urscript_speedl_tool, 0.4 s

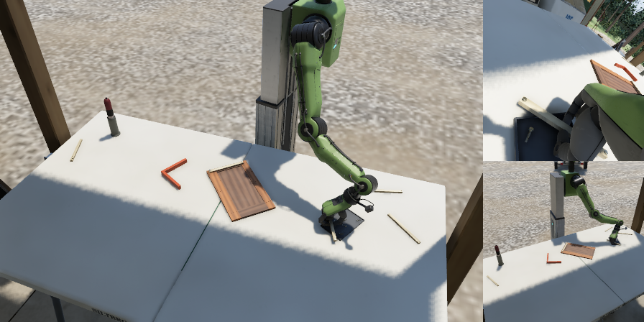R 329 1193 1017, 1 100 0, -100 1 -1, 1, tips 18 35 106, 18 57 108, 6 45 64, -10 42 57. Base. Camera 1197, -1 65 76, 100 1 0

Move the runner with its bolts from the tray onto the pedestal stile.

speedl(in_tool([0.000, 0.000, -0.062, -0.04, 0.02, 0.00]), a=5)
rq_move(255)
set_thumb([0.000, 0.000, 0.000])
set_index([0.000, 0.000, 0.000])
set_middle([0.000, 0.000, 0.000])
set_ring([0.000, 0.000, 0.000])
set_base([0.000, 0.000, 0.000])
